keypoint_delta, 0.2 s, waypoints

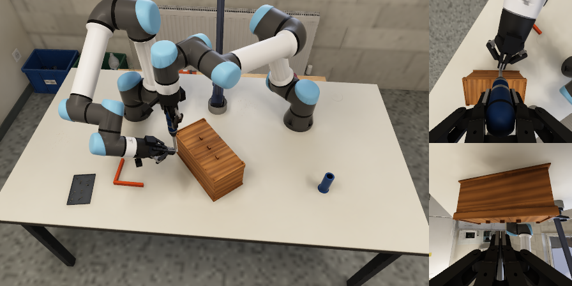R -172 985 748, 80 52 29, -35 1 94, 2. L -147 817 758, -2 100 -1, -58 0 82, 34. Camera 1197, 0 78 63, 100 0 0

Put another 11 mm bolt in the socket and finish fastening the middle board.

R500500500498500504501500495 L500498500505500493494500508
